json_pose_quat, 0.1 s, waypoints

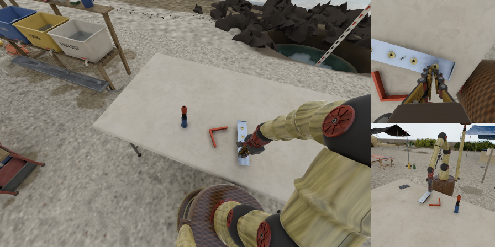R 376 -86 77, 1 1 -100, -95 -31 -1, 6. Base. Camera 43 201 869, 52 8 -85, 16 -99 0
{"arm": {"position": [0.376, -0.086, 0.077], "rotation": [0.007, -0.808, 0.589, 0.001], "gripper": 0.006}, "base": [0.000, 0.000, 0.000]}

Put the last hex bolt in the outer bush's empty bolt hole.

{"arm": {"position": [0.375, -0.086, 0.073], "rotation": [0.000, -0.808, 0.589, -0.019], "gripper": 0.000}, "base": [0.000, -0.001, 0.001]}
